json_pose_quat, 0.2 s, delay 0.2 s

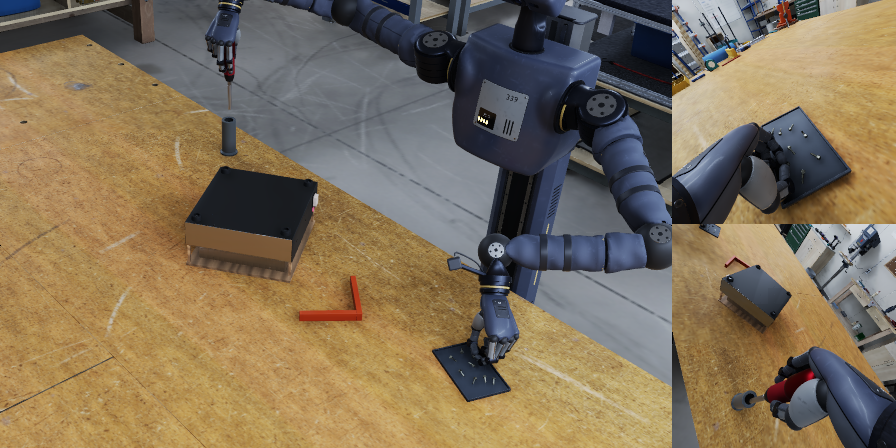R 339 -687 257, -6 -5 -100, 86 50 -7, 22, tips 15 27 124, 25 63 125, 6 64 125, -10 43 57, -22 42 51. L 548 280 -1, 24 -13 -96, -48 -88 0, 0, tips 18 -38 106, 19 -55 108, 6 -43 74, -10 -40 66, -21 -39 60. Base. Camera 1741 875 1152, -64 -53 -55, -67 74 6
{"right": {"position": [0.339, -0.687, 0.257], "rotation": [0.014, -0.499, -0.866, 0.035], "gripper": 0.022, "thumb": [0.015, 0.027, 0.124], "index": [0.025, 0.063, 0.125], "middle": [0.006, 0.064, 0.125], "ring": [-0.010, 0.043, 0.057], "little": [-0.022, 0.042, 0.051]}, "left": {"position": [0.548, 0.280, -0.001], "rotation": [0.034, 0.959, -0.245, 0.136], "gripper": 0.000, "thumb": [0.018, -0.038, 0.106], "index": [0.019, -0.055, 0.108], "middle": [0.006, -0.043, 0.074], "ring": [-0.010, -0.040, 0.066], "little": [-0.021, -0.039, 0.060]}, "base": [0.000, 0.000, 0.000]}

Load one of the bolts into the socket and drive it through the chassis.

{"right": {"position": [0.340, -0.687, 0.258], "gripper": 0.007, "thumb": [0.017, 0.047, 0.118], "index": [0.022, 0.051, 0.121], "middle": [0.006, 0.053, 0.121], "ring": [-0.010, 0.042, 0.056], "little": [-0.021, 0.041, 0.052]}, "left": {"position": [0.547, 0.280, -0.005], "rotation": [0.035, 0.960, -0.245, 0.134], "thumb": [0.018, -0.040, 0.105], "index": [0.019, -0.051, 0.107], "ring": [-0.010, -0.040, 0.065]}}
